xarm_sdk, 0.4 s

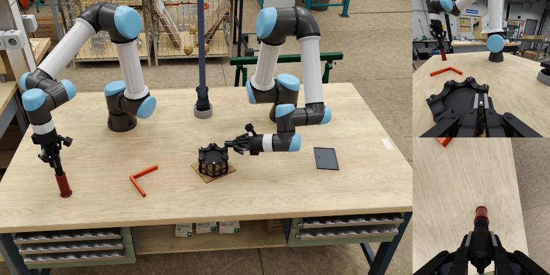R 546 -602 186, 0 2 -100, 97 -24 0, 28. L 409 98 116, -34 -91 -24, -94 35 0, 6. Camera 1720 -78 1168, -79 4 -61, 6 100 -1
right.set_servo_cartesian([546.3, -601.7, 185.9, -180.0, -0.9, 75.9])
right.set_gripper_position(274)
left.set_servo_cartesian([409.0, 97.5, 116.3, -179.7, -76.3, -110.6])
left.set_gripper_position(60)

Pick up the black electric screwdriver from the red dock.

right.set_servo_cartesian([546.4, -601.5, 185.1, -179.9, -0.9, 75.9])
right.set_gripper_position(138)
left.set_servo_cartesian([409.1, 97.6, 114.3, -179.5, -76.3, -110.7])
left.set_gripper_position(35)
